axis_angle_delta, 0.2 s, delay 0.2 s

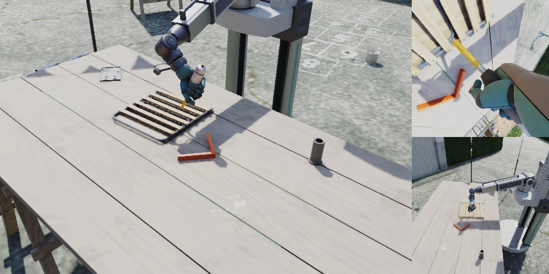R 671 311 142, 54 71 -45, -80 27 -54, 0, tips 36 65 101, 19 31 73, 6 29 74, -8 26 69, -21 27 69. Base. Camera 1573 1208 853, -61 -56 -56, -69 73 1

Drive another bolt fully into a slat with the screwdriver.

position: 0.2 -9.0 3.4; rotation: 0.20 -0.18 -0.96 15.1; thumb: -0.1 0.3 -0.1; index: 0.1 0.1 -1.2; middle: -0.1 0.1 -0.1; ring: -0.1 0.3 -1.6; little: 0.4 0.1 -2.3
base: 0.0 0.0 0.0
